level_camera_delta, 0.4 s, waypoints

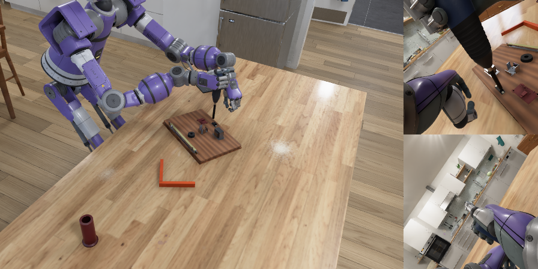R 174 698 1316, 89 -8 45, 45 -1 -89, 0, tips 65 95 80, 21 44 81, 5 41 79, -11 38 77. L 191 884 1326, 0 100 0, -43 0 90, 2, tips 18 -35 107, 18 -59 108, 6 -43 74, -10 -40 66. Base. Camera 1717, 5 62 79, 100 -8 0

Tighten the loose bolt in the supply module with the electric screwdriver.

R510481481500503500500t499501500i500500494m500501496r500500496 L500500500500500500501t500500500i500500500m500500500r500500500 B500500500
